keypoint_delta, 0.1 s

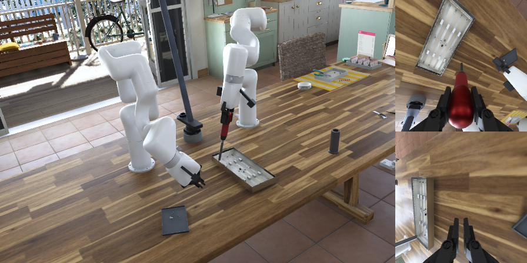R -67 826 1172, 56 82 16, -68 56 -48, 8. L 66 638 1349, -22 97 -10, -45 -19 -87, 35. Camera 920, -4 46 89, 100 8 0

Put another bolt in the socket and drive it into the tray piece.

R496499488500504489485508502 L493498523520509535497495469
